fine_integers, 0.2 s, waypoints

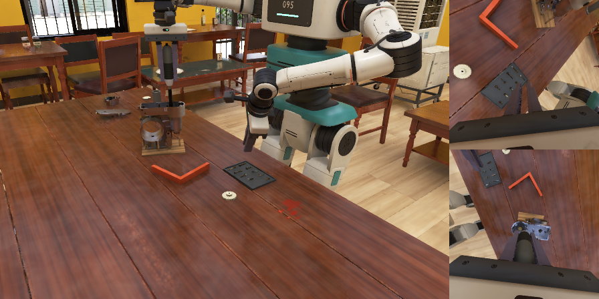R 519 -150 264, 0 0 -100, 91 -42 0, 30. L 407 133 97, -18 -45 -87, -47 -74 48, 14. Base. Camera 1021 870 553, -52 -73 -44, -82 58 1
51871,-15004,26406,26495,16869,-79,3019,40727,13276,9697,25391,-6999,-743,1378,0,0,0

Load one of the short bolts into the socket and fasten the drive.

51823,-14972,26510,26488,16884,-80,41,39479,16321,7578,27720,-4484,-2272,1378,-1,0,-3
